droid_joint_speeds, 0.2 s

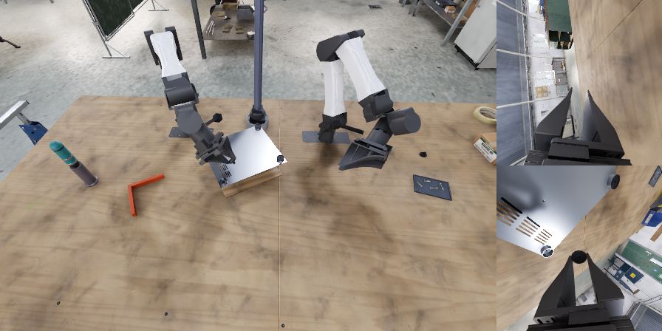R joints 26 -2 105 42 67 28, 347 -66 169, 31 59 -75, -19 81 56, 26. L joints -31 -23 146 8 29 46, 345 280 159, 77 -55 -32, -18 30 -94, 24. Camera 806 51 719, -62 -8 -78, -8 100 -4

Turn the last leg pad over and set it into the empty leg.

[0.11, 0.40, -0.63, 0.66, 0.39, -0.47, 0.69, -0.62, 0.12, -0.29, 0.73, 0.19, -0.65, 0.67]
